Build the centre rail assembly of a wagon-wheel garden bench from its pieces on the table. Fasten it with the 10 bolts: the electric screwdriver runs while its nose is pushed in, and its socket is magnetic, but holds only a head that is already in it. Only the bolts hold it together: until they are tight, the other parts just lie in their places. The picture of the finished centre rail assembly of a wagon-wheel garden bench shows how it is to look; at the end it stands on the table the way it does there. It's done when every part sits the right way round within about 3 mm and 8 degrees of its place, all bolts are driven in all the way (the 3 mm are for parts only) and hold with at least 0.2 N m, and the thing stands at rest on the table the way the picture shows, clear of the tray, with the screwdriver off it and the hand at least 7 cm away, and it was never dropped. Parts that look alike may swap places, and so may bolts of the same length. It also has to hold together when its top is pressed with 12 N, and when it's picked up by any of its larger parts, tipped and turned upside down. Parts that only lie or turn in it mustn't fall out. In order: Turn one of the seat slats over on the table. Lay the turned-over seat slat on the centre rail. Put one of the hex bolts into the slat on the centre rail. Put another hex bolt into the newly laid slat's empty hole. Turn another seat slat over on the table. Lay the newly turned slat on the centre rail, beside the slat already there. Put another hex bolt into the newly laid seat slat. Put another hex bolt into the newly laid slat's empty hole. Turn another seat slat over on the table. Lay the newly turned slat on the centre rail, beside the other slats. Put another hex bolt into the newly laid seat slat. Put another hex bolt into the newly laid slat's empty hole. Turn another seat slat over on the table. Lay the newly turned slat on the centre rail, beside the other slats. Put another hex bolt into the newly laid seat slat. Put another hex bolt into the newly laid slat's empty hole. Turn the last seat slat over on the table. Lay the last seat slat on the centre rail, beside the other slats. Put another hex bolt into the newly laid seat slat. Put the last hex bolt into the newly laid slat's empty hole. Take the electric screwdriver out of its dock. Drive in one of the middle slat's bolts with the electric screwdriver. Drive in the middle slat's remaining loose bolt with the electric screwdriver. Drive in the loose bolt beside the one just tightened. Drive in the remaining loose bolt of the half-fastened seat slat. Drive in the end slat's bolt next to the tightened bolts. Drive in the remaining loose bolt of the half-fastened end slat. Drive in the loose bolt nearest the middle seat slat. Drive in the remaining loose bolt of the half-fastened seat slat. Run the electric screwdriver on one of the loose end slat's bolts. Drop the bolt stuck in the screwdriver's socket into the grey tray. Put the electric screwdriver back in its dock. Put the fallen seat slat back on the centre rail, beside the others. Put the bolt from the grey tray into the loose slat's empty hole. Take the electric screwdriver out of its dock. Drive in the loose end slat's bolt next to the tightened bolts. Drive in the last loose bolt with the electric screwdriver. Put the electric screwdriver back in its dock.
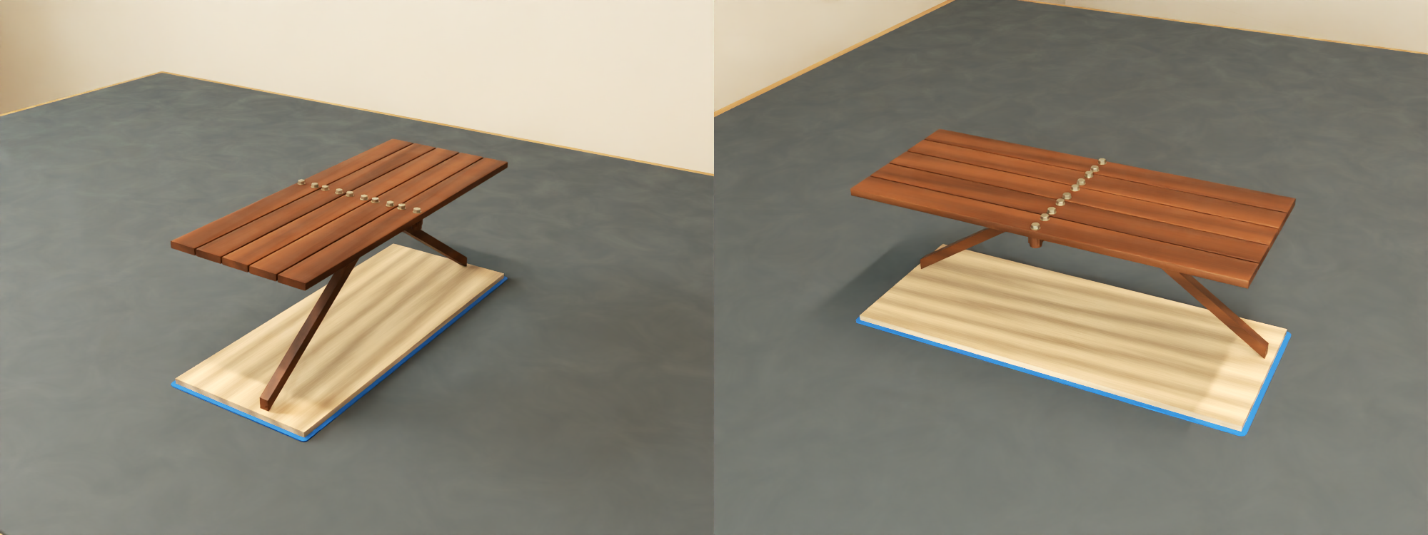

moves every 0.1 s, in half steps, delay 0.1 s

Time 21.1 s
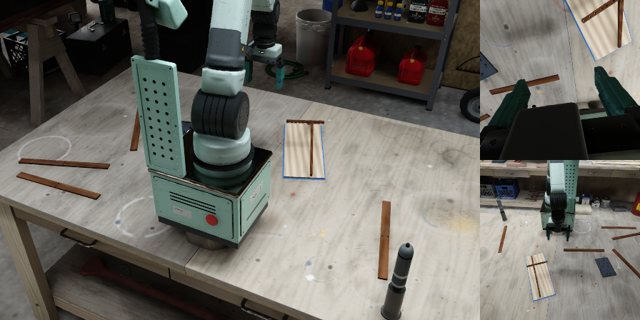C535 R514685612500600500590500456094e496572554

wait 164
R502500498500502500500
R507504493500506500500
R513508483500514498500
R526514468501526496500
R542522453501538494500
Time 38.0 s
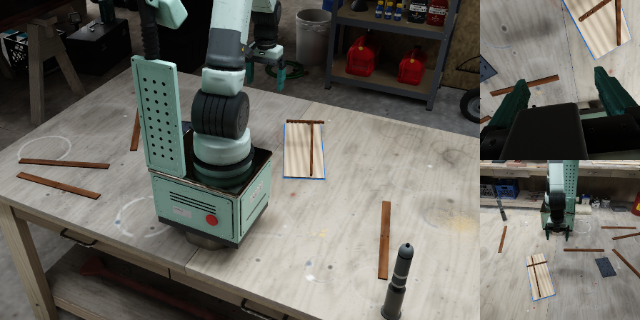C535 R516686611501600500588499452094e497572554

R559530437499550494500
R567532428498558492500
R571532425498564492500
R571532425498566492500
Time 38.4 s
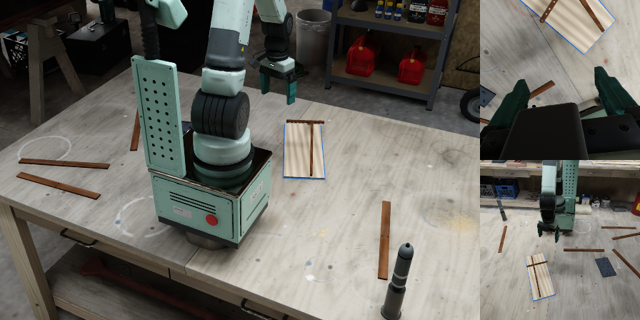C535 R527691599505600499567496426094e498571552

R575536424496568493500
R573538424497566495500
R574538420499566494500
R573540416499566494460
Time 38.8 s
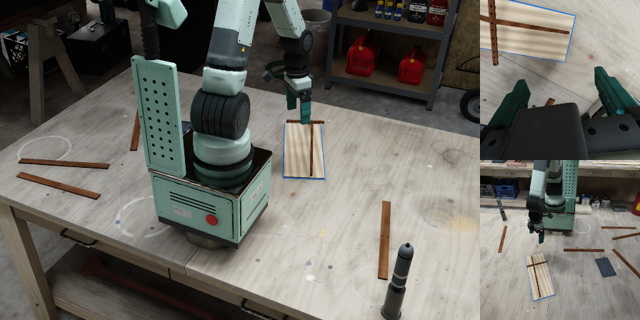C535 R542699583508600494524492403094e503573555

R570538419497566496460
R568538421497566496460
R568538423499566496460
R567540426500566498473
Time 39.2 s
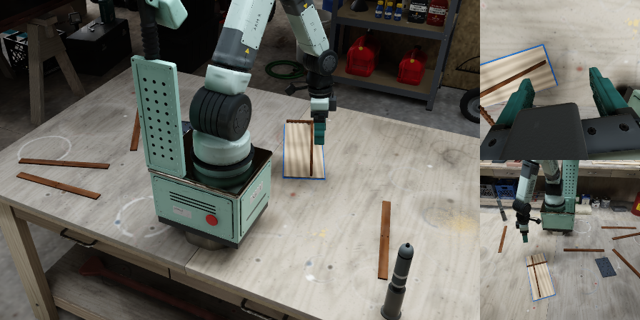C535 R558708564506599489471491405066e517580559

R565542428502566498500
R562542431502566498500
R559544429502566498500
R557544430504566499500
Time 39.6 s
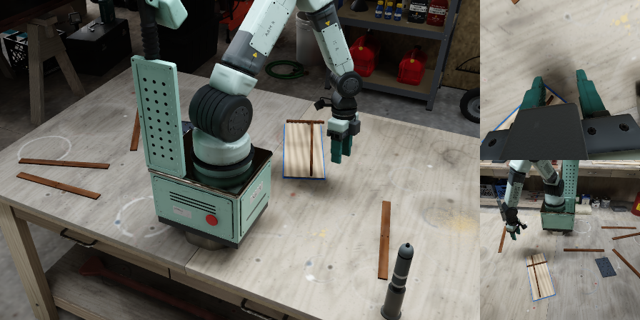C535 R572717549501599487429492430046e533588558

R559544429506566499500
R564544430506566499500
R562544435507566496500
R560544433509566494500
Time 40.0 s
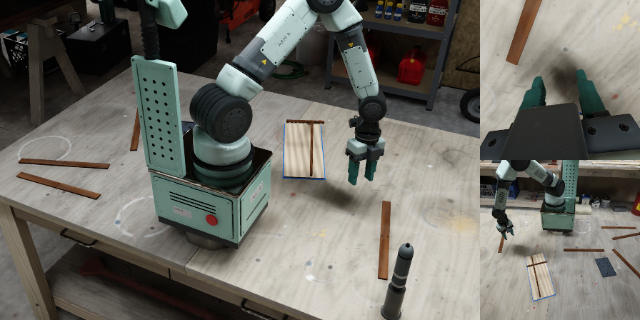C535 R585726535497600492405494470046e549598551

R558546433509564494500
R551548441507558495500
R539550451505548495500
R526546468503532495500
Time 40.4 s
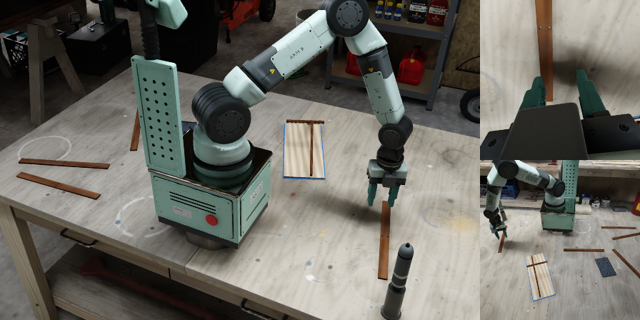C535 R596736522498600499401498514046e560608541

R513536485502516498500
R503522495
R500510500
hold
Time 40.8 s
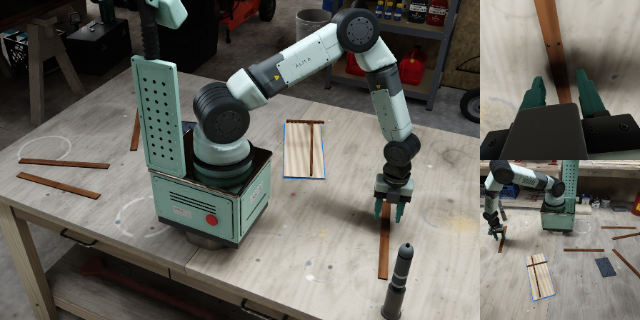C535 R598742519499600500403499525046e564613539

hold
R500500500
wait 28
R500500502500500500491
R502502510
R506504519
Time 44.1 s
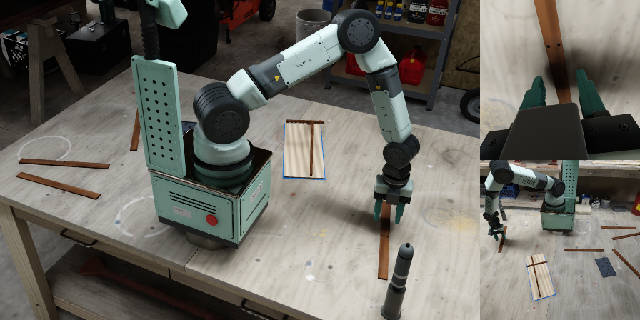C535 R598743519499600500403499524046e564613539

R509506537
R515508556
R519512574
R522516581
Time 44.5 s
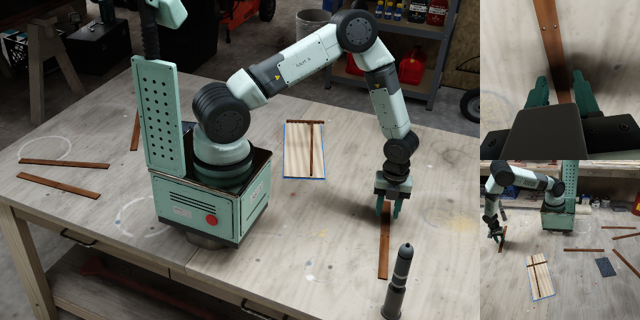C535 R600744526499600500403499524037e563615544

R520520571
R518522558
R511520535
R503514518
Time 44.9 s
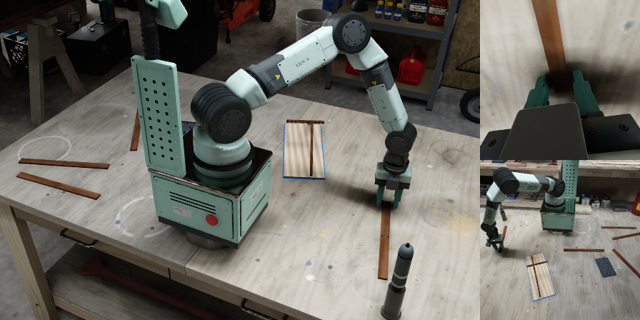C535 R604747541499600500403499524037e561621555

hold
R500502502
hold
hold
hold
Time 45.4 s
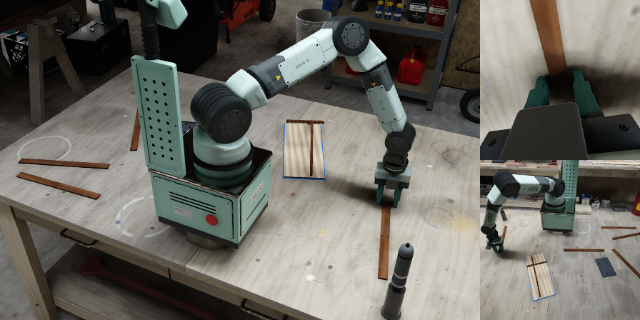C535 R605749543499600500403499524037e561623556

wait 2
R500502498
R500504498
R498504500
R498504502
R500504500
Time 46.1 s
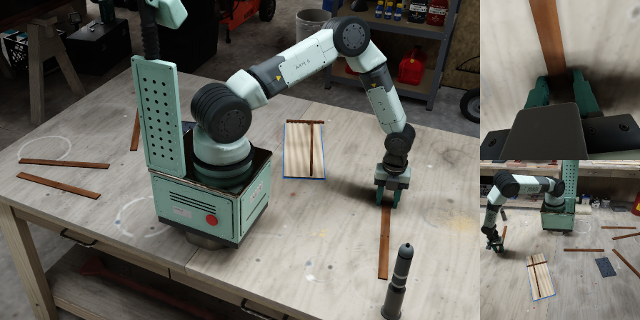C535 R605750543499600500403499524037e562623556

R500500500
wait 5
R500500500500500500463
hold
hold
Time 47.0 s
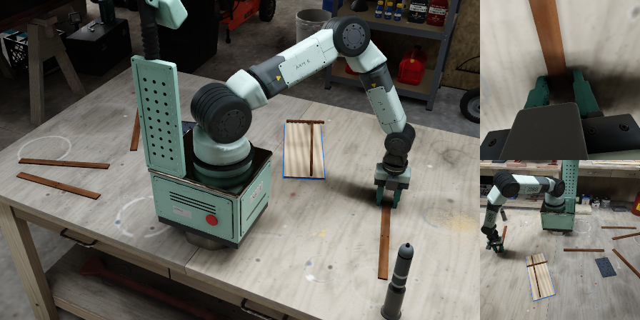C535 R605750543499600500403499524036e562623556

hold
hold
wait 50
R498494500502500500500
R498486500505500497500
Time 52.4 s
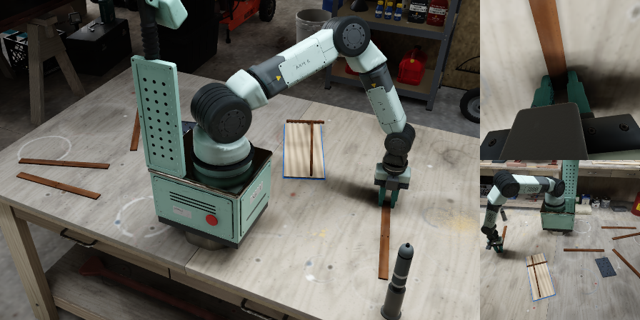C535 R605750543499600500403499524023e562623556

R498468500509500496500
R498450502516500497500
R501424504524500495500
R501402504531500492500
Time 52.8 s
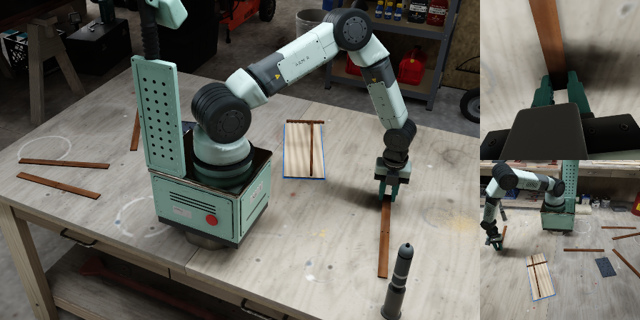C535 R604742543502600509403500524023e561616550

R498388509535500491500
R493384514537500493500
R492380522541500492500
R492380530543500489500
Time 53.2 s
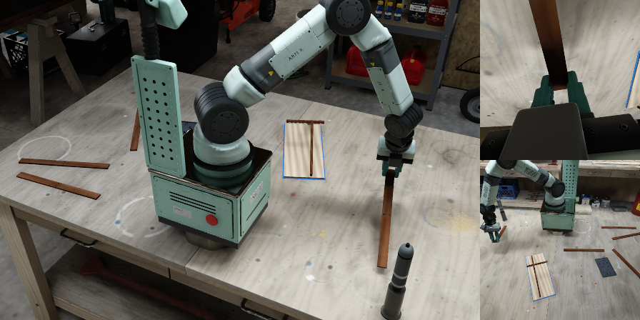C535 R603719546508594533403500524023e555598533

R492384540547500489500
R490386551551500488500
R486392562555500487500
R484394573556500485500
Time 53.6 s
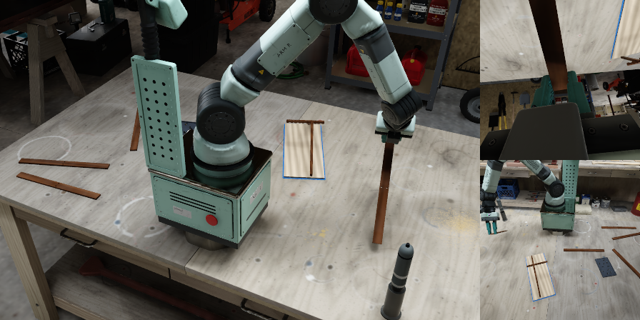C535 R601692557517573566403500525023e543583517

R481402577560498484500
R477412580564498483500
R476430572566500485500
R477450560566500485500
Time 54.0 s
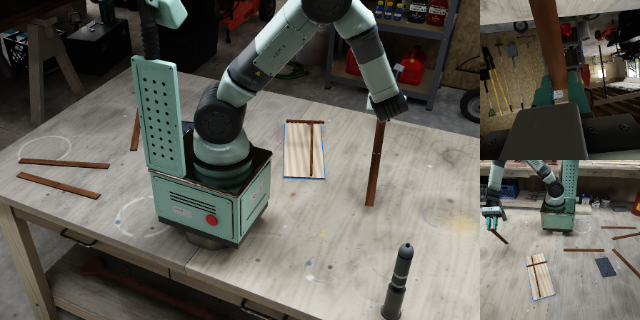C535 R597675571522542588403501524023e540582512

R479478527566500483500
R478502492566500483500
R474518450560500486500
R471528416553498488500
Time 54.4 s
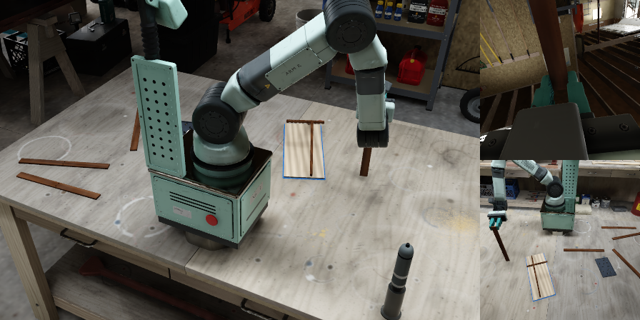C535 R592671574525495597403501525023e553594504

R470536398539498490500
R468542392526500495500
R470544398504498499500
R472548398484498503500
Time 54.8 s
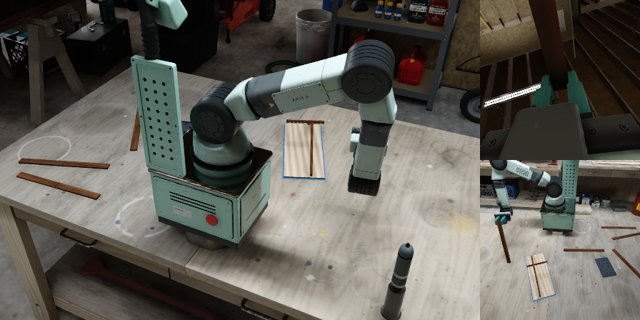C535 R586678553524471593403500525023e562614488

R474558401463498509500
R473570403448500514500
R474576409438500516500
R477578417432500518500
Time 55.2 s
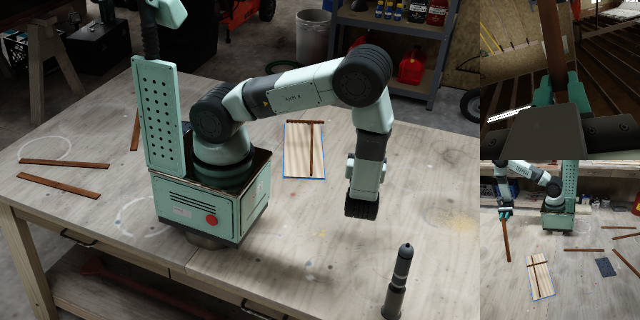C535 R580691530525501597403500525023e556610480

R481574426431498520500
R482570430431498520500
R484570438432500518500
R483570446432500518500
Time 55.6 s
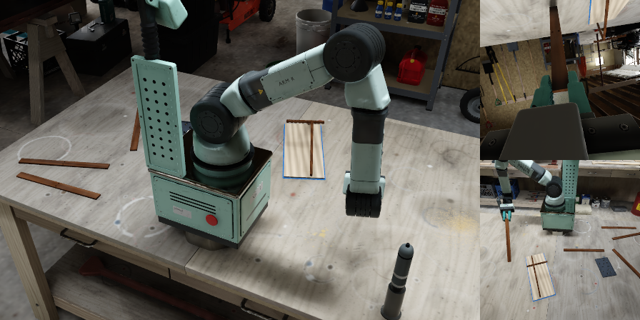C535 R577704517522543588403500524024e553602485

R485570454432500518500
R489574455430500518500
R490580461431500520500
R489582467432500518500
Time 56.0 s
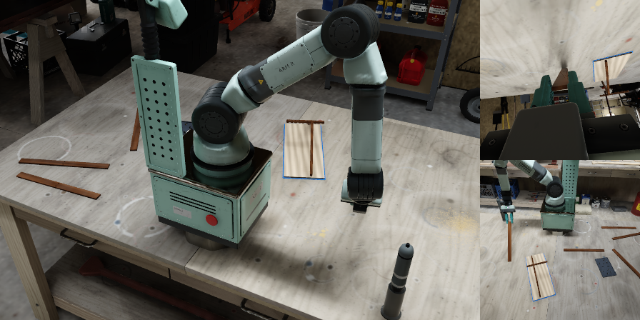C535 R574719507515579559403500524024e553596497

R490592471434500517500
R494598471436500517500
R500596478444500515500
R501580485457500511500
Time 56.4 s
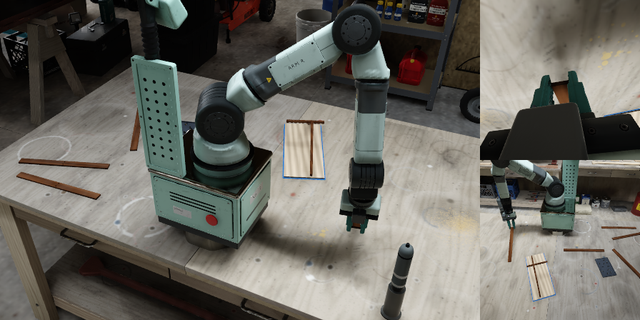C535 R573738501504598519403499524024e559601512

R500560492471500508500
R499540496482500503500
R500524500490500502500
hold
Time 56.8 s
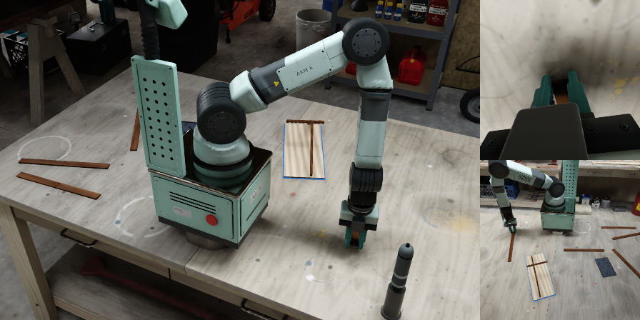C535 R573749499500600501403500524023e566611521

hold
hold
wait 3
R498500500500500500514
hold
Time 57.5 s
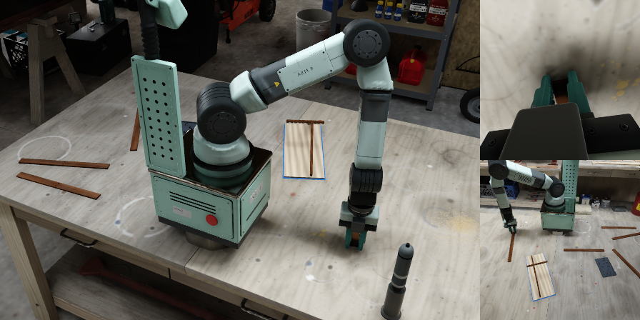C535 R573749500500600500403500524023e566612522

hold
hold
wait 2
R501500504
R502498512
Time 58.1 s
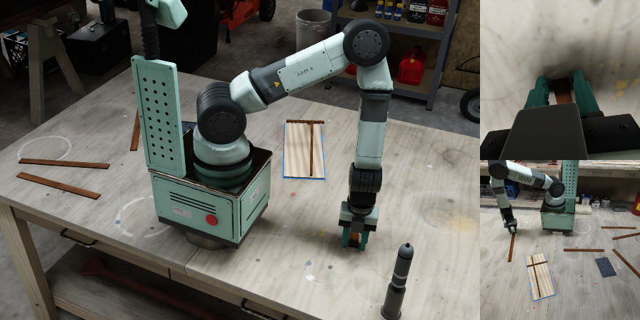C535 R573749500500600500403499524037e566612522

R507496527
R511496545
R516498562
R520496580
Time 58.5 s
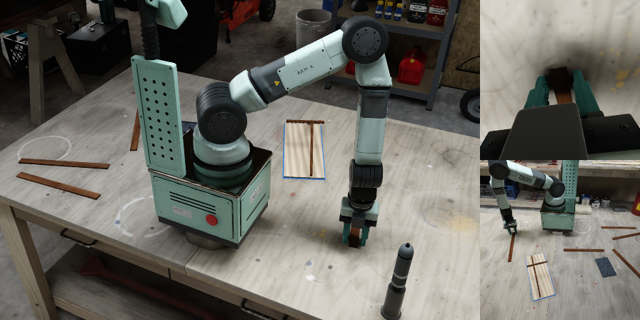C535 R574749505500600500403500524037e565612525

R521496584
R517500574
R513502555
R511502536
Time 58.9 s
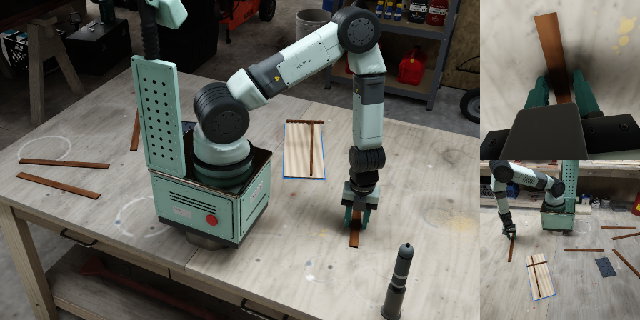C535 R578748522500600500403500524037e562612541

R508502519
hold
hold
hold
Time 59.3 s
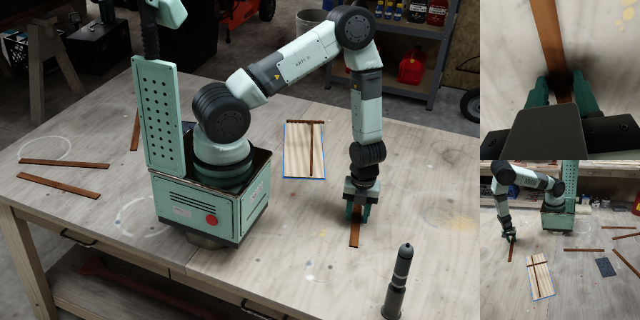C535 R579749526500600500403500524037e562612544

hold
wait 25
R500502498
R499504496
R500504498
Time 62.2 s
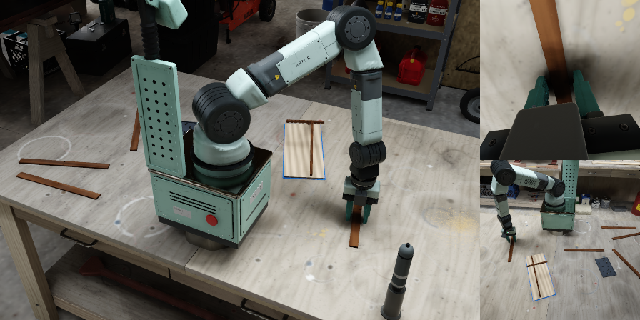C535 R579749525500600500403500524037e562612544

R500504498
R500506500
R500506498
R500504500500498500500
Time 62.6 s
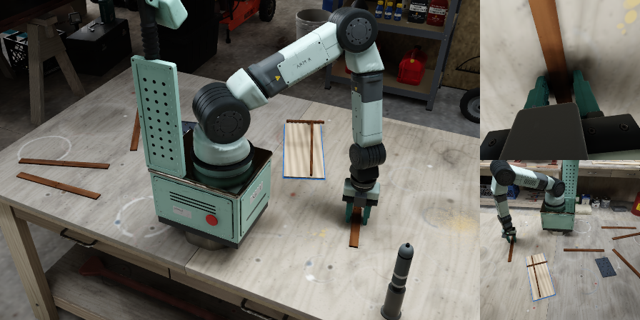C535 R579750525500600500403500524037e563613543

R500500500500500500500
hold
R500500500500500500500
hold
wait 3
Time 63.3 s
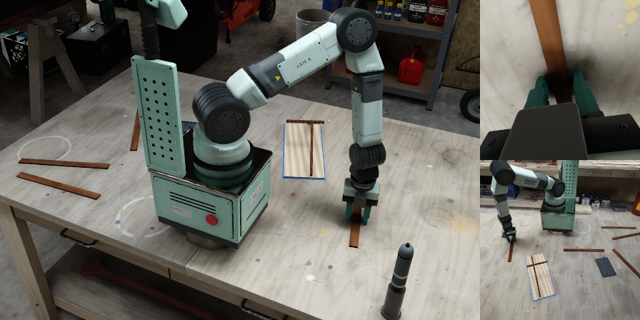C535 R579750525500600500403500524037e563613543

R500498498
R500496498500500500463
R500496498
hold
hold
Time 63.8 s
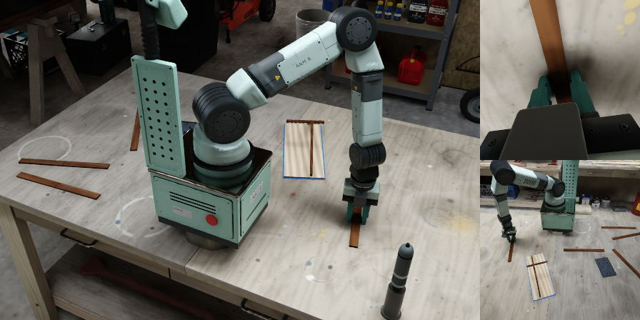C535 R579749525500600500403500524024e562613543

hold
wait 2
R500496500
R500494500
R500486502
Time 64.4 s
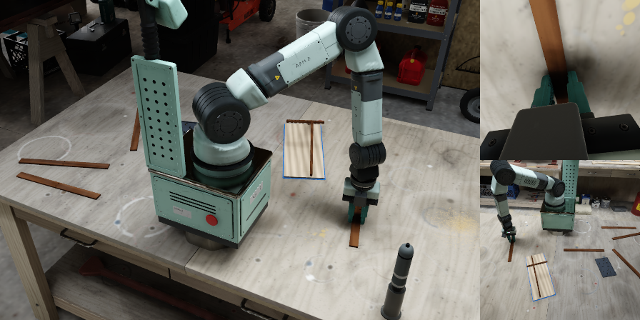C535 R579749525500600500403500524023e562612543

R500478502
R502474502
R502476500
R502482498
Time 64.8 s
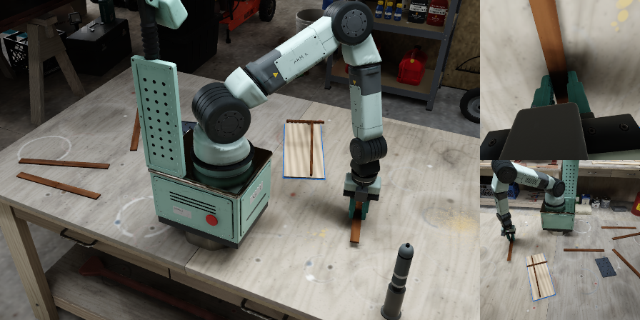C535 R579745525500600500403500524023e560610545

R500492500
hold
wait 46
R500498500
R500490500
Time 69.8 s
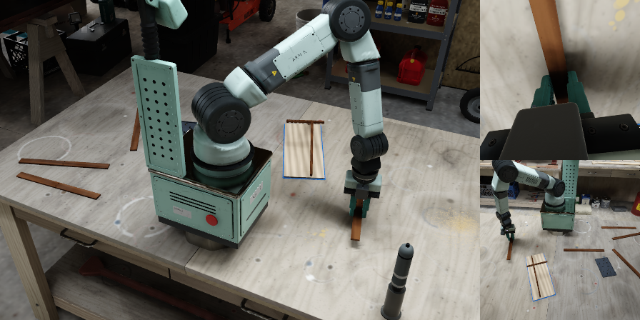C535 R579743525500600500403500524023e559608546

R499482504
R500470518502498502500
R501460535504496501500
R503450555508496500500
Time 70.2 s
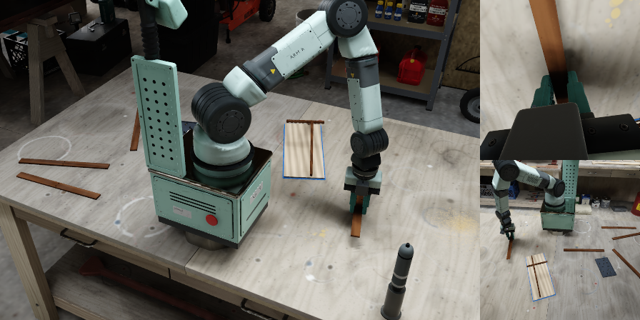C535 R579738527499600501403499523023e554604550

R504446571513496502500
R505442585513496502500
R503440589513496502500
R496442595511494502500
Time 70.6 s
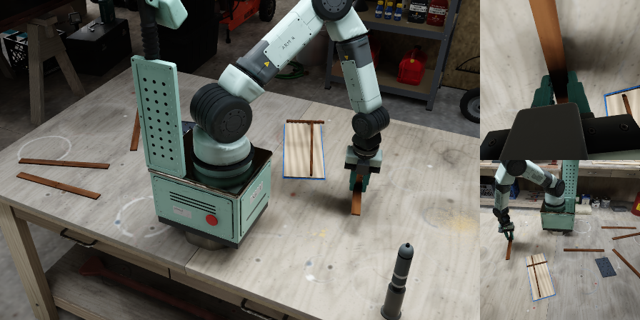C535 R580727542499600509402497520023e544596556

R491444598509494502500
R487452598505492503500
R485456597502492502500
R478462594500492502500
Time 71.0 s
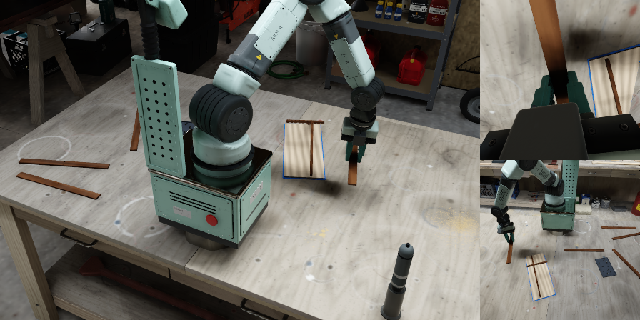C535 R578717560497599513401495516023e534592562

R474460597498494500500
R468464596494494501500
R461470593494494499500
R450480589491494498500
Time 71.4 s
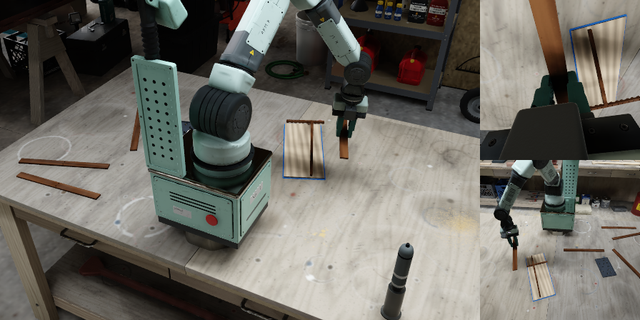C535 R572708582495599510401494511023e518589572

R441490585489496496500
R434504580489496496500
R438516569489496496500
R451528551491498496500
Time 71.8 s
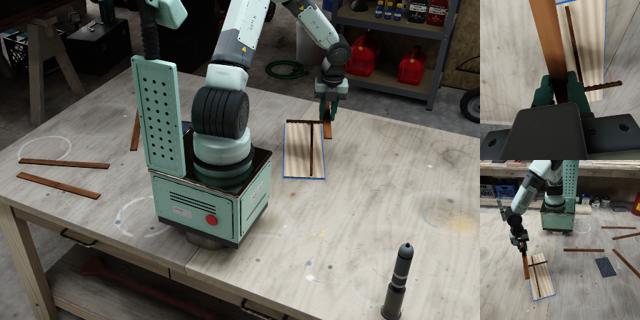C535 R561706597497600504400497508023e507590579

R466530535495500497500
R483528518498500498500
R493522507
R498512502
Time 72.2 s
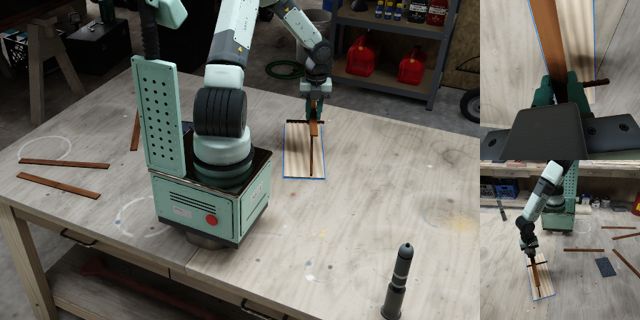C535 R554713605500600499400500508023e501596586

hold
hold
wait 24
R502502500
R505504497
